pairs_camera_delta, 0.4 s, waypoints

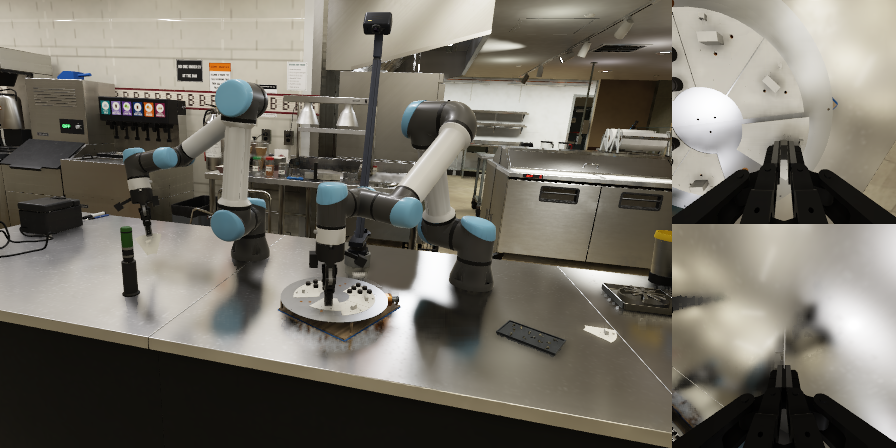R -693 21 1492, 17 98 5, -40 3 92, 0. L -20 189 1070, -4 97 23, 7 23 -97, 7. Camera 532, 5 -97 -25

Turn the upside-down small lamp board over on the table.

R: position x=-5 y=+17 z=+14 rotation rx=-21.5 ry=-4.4 rz=-6.7 grip=-1 | L: position x=+0 y=+0 z=+0 grip=-3
